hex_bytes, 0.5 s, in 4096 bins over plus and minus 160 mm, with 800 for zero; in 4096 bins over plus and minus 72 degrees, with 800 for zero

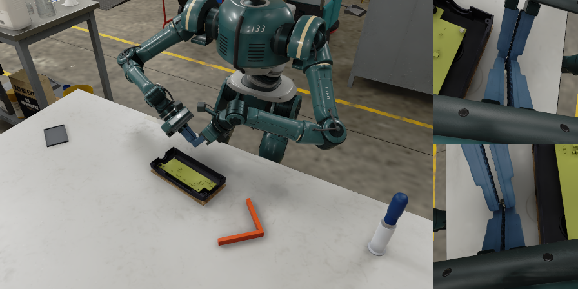R -72 784 948, 66 64 -40, -52 0 -86, 2. L -58 764 940, -56 76 33, 51 0 86, 6. Base. Camera 854, 0 64 77, 100 0 0

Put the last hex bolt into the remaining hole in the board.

800800800800800800E98800800800800800800FFE800800800
